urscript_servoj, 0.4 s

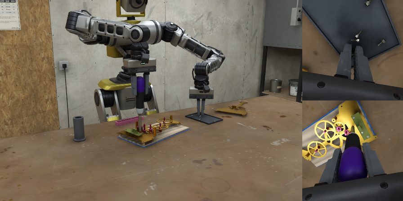R joints 104 30 -111 69 -74 82 36, 552 -205 189, -1 0 -100, 0 -100 0, 34. L joints 52 41 -69 101 -119 89 20, 422 177 15, 0 0 -100, -57 -82 0, 6. Torso joints 384. Base. Camera 1567 -702 450, -85 46 -25, 47 88 -1
servoj([1.8071, 0.5283, -1.9326, 1.2096, -1.2936, 1.4311, 0.6239]) # right
rq_move(175) # right
servoj([0.9071, 0.7108, -1.2128, 1.7546, -2.0696, 1.5577, 0.3478]) # left
rq_move(240) # left
set_torso([0.384])
set_base([0.000, 0.000, 0.0000])

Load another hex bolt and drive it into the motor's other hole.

servoj([1.8012, 0.5300, -1.9332, 1.2099, -1.2945, 1.4230, 0.6220]) # right
rq_move(255) # right
servoj([0.9217, 0.7436, -1.1669, 1.7888, -1.9879, 1.5289, 0.2543]) # left
set_base([0.000, 0.000, 0.0001])
